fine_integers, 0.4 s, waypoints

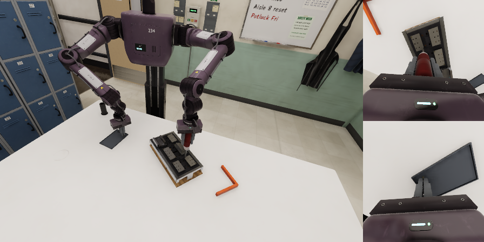R 383 -110 15, 0 -1 -100, 68 -73 0, 2. L 557 297 186, 2 0 -100, 25 -97 0, 33. Base. Camera 1137 272 753, -79 -2 -61, -9 99 9
38271,-11039,1506,29175,11526,-57,167,55726,29741,18571,-31156,-3893,-316,3314,0,0,0

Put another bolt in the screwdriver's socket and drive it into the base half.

38289,-11039,1447,29167,11524,-74,0,55573,29811,18057,-31160,-3877,-160,2339,-14,-16,-2
